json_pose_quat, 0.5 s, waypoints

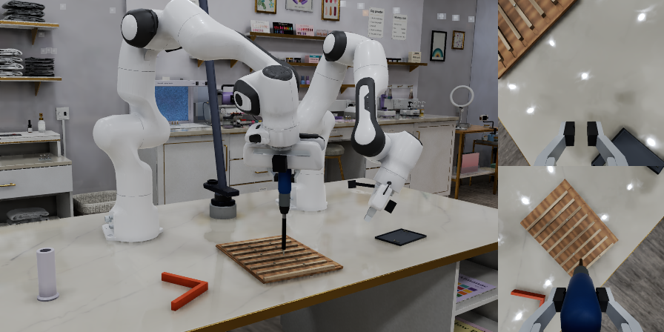R 561 -147 257, -23 27 -93, 76 65 1, 34. L 507 220 85, -17 -45 -87, -69 69 -22, 14. Camera 1574 -923 509, -82 54 -17, 55 84 1
{"right": {"position": [0.561, -0.147, 0.257], "rotation": [0.162, -0.410, -0.894, -0.079], "gripper": 0.034}, "left": {"position": [0.507, 0.220, 0.085], "rotation": [0.168, 0.349, -0.903, 0.187], "gripper": 0.014}}

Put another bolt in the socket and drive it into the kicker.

{"right": {"position": [0.569, -0.155, 0.238], "rotation": [0.158, -0.410, -0.895, -0.072], "gripper": 0.000}, "left": {"position": [0.505, 0.335, 0.070], "rotation": [0.041, 0.183, -0.980, 0.065]}}
